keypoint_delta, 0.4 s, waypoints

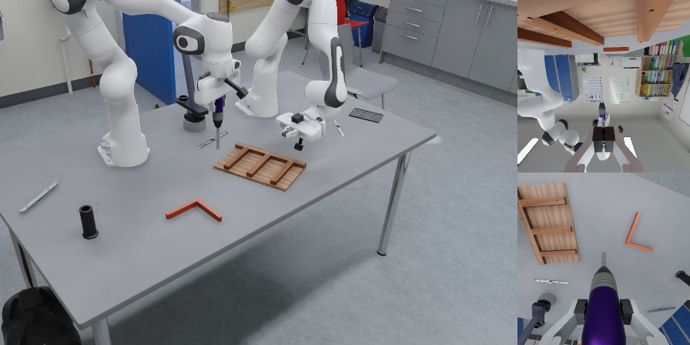R -105 647 1410, 0 100 0, -52 0 -85, 35. L 141 849 1614, -74 13 -66, 67 -2 -75, 2. Camera 986, 2 54 84, 100 -4 0

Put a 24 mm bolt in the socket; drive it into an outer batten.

R575493564479499473526499528 L479506480503488496497488502
